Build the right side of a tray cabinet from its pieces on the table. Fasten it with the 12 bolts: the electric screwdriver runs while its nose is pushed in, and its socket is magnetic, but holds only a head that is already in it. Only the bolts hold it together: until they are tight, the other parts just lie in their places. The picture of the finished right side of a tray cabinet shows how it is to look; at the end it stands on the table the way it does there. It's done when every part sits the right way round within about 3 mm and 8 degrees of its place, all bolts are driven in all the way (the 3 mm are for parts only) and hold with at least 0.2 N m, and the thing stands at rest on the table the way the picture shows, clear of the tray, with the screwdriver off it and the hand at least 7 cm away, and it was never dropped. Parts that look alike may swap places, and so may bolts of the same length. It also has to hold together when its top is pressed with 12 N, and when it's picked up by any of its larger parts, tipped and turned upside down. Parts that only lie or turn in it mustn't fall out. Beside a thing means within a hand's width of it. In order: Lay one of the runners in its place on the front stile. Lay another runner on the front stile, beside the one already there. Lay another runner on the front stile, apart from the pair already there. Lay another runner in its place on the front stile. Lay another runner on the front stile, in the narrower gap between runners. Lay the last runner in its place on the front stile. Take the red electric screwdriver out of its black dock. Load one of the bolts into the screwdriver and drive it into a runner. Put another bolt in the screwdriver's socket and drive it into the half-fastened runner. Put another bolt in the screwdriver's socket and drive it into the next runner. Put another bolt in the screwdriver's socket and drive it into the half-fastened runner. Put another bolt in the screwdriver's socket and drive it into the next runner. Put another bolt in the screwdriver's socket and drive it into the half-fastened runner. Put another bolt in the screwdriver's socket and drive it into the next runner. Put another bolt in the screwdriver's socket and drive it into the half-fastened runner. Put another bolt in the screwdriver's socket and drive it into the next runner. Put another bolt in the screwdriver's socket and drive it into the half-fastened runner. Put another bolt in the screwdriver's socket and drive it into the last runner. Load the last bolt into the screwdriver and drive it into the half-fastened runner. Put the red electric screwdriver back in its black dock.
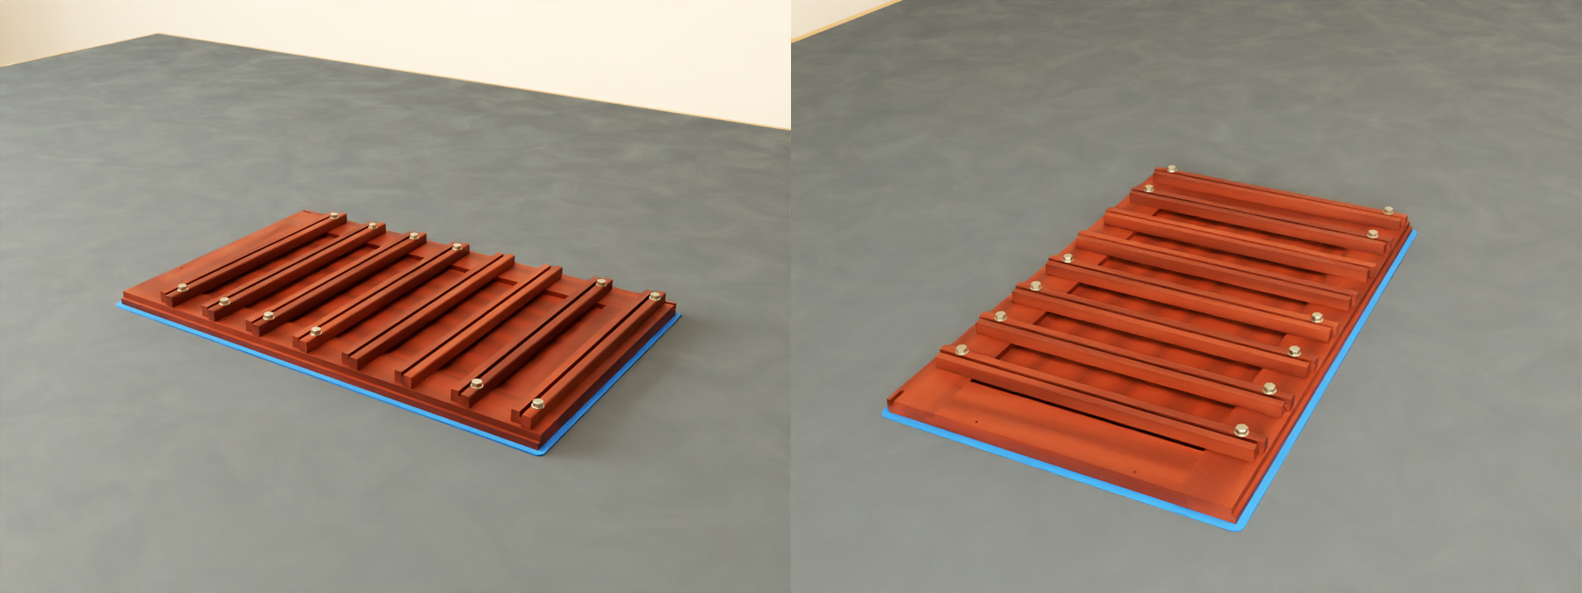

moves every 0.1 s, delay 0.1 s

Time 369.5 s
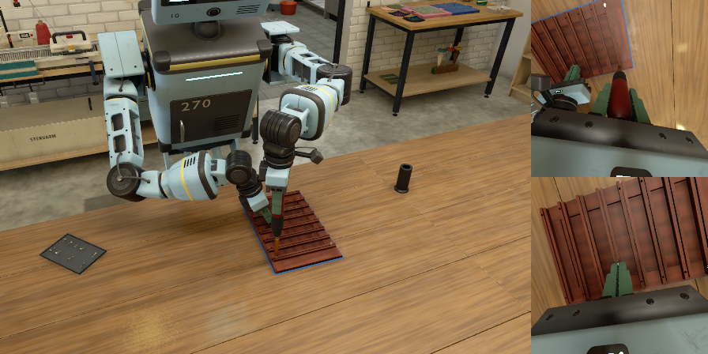C536 R503711485539591511528500404002e407678486 L506670449499600500485500401030e545619516

R500494500 L500495501
R499491500 L499495501
R493490500 L498495506499500502500
R485489500 L496496512498501505500
R476490500 L495499520497501508500
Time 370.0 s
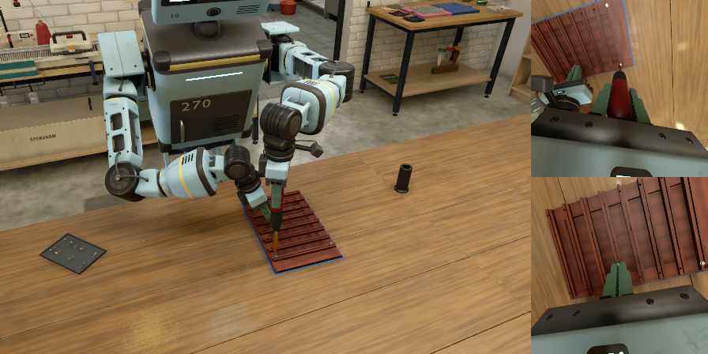C536 R501707485539592511528500404002e406677484 L506667451497600499485499401030e546617517

R467493500 L493502528497502511500
R459495500 L491503533496502513500
R455495500 L489503537496502515500
R453496499e455500505 L488503540496503516500
R453496499 L489502541495503516500
